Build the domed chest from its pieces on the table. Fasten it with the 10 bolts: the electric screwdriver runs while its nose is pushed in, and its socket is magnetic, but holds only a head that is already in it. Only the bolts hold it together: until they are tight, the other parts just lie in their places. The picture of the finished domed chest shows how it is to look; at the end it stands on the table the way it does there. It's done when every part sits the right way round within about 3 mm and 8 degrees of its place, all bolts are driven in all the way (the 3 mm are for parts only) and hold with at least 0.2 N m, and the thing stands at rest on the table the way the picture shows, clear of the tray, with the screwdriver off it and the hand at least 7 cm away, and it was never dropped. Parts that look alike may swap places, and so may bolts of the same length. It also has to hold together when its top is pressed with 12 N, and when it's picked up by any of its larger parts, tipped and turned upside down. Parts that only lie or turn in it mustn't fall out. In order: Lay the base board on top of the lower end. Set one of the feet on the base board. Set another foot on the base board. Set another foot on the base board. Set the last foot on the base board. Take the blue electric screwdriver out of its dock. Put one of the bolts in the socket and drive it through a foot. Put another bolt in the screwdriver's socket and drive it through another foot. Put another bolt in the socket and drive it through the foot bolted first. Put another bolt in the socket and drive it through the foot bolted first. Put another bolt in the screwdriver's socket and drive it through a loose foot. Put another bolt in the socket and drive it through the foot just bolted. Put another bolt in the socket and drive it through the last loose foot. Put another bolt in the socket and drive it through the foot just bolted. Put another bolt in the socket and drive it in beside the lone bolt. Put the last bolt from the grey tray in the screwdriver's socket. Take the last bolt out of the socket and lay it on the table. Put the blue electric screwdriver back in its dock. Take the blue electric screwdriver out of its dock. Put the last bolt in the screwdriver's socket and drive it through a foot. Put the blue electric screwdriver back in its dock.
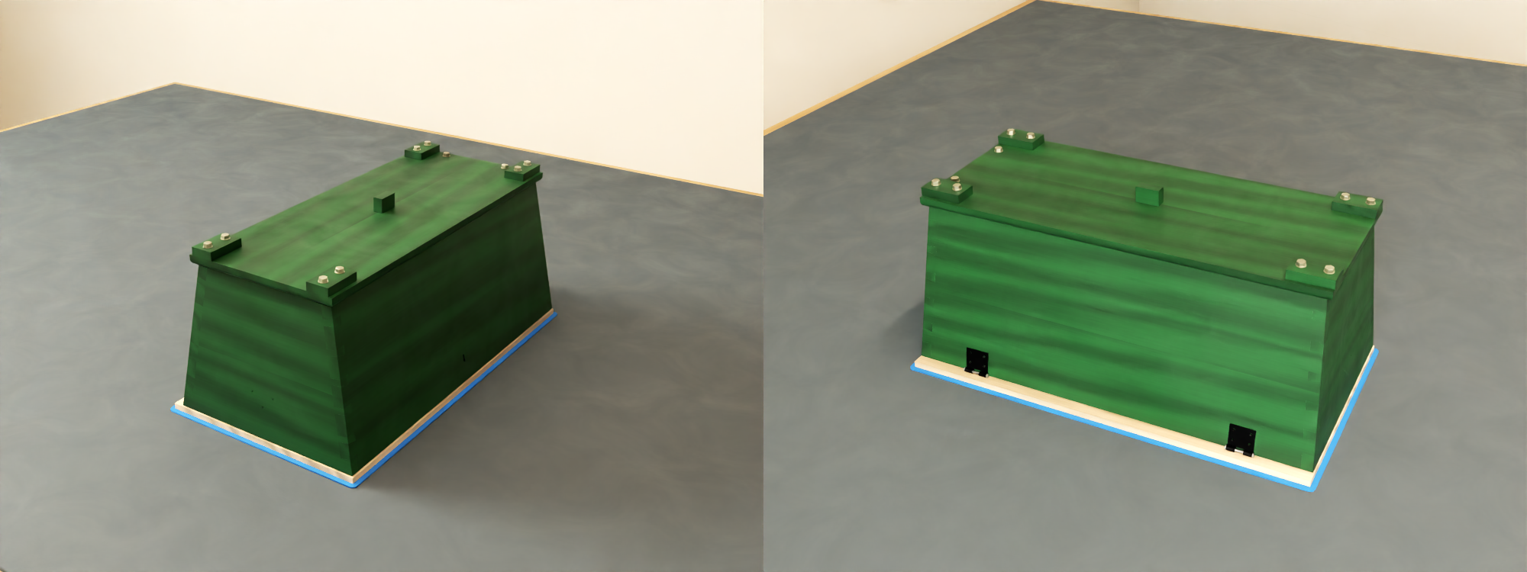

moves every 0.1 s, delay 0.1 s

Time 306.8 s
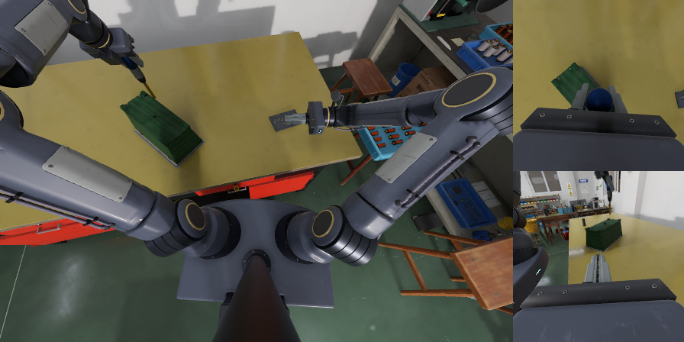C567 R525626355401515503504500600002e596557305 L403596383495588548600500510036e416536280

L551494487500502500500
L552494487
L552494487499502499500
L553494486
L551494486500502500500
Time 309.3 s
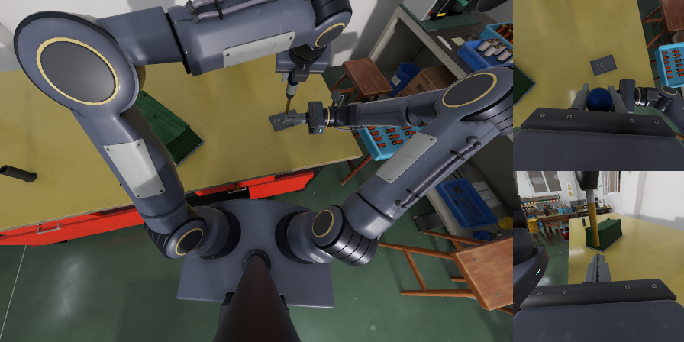C567 R525626355401515503504500600002e595556304 L525587358502588548600499497036e452535298

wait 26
L499499499
L499500499
L499502499
L499503499
L499504499
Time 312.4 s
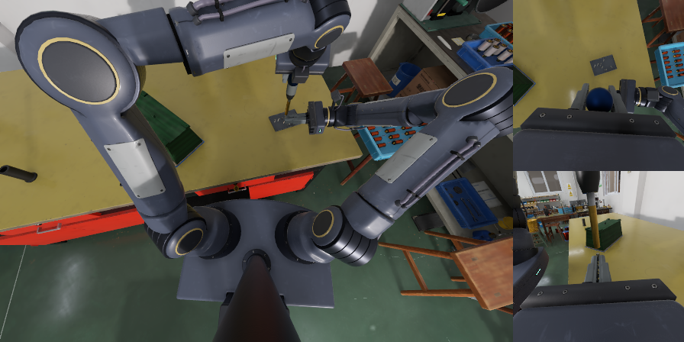C567 R525626355401515503504500600002e595556305 L525588358502588548600499497036e452535298

L499504498
L499503498
L499502499
L499501499
hold
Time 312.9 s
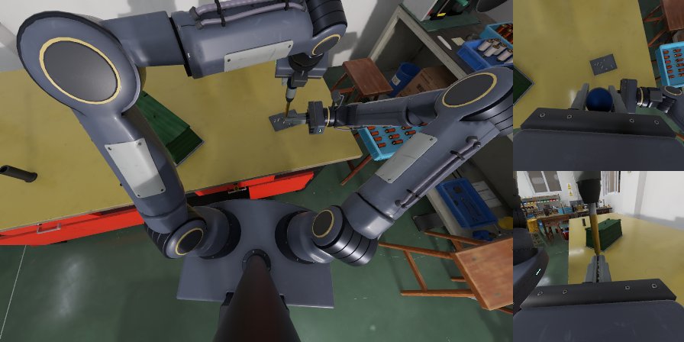C567 R525626355401515503504500600002e595556305 L526591358502588548600499497036e452535298

hold
L499499498
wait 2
L500499499
L500499500
L499499500
L498499499
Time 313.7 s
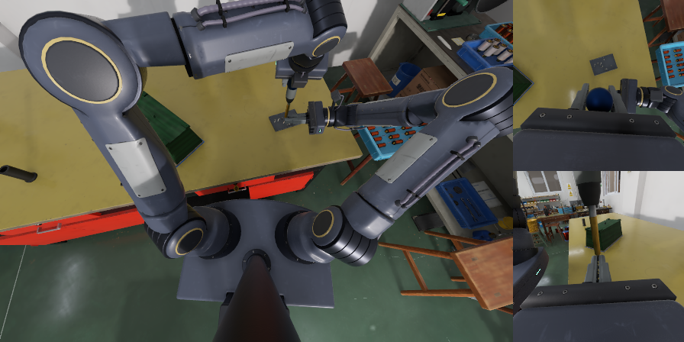C567 R525626355401515504504500600002e595556305 L526591358502588548600499497036e453535299

L498500498500500500500
hold
L499501498
L499503499
L499505499
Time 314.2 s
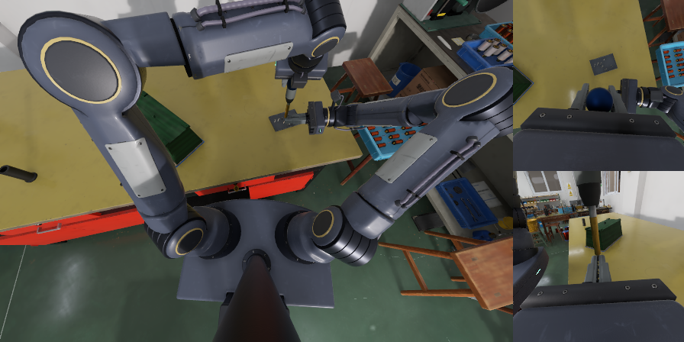C567 R525627355401515503504500600002e595556305 L526592358502588548600499497036e453535299

L499505499
L499504499
hold
hold
L499500499
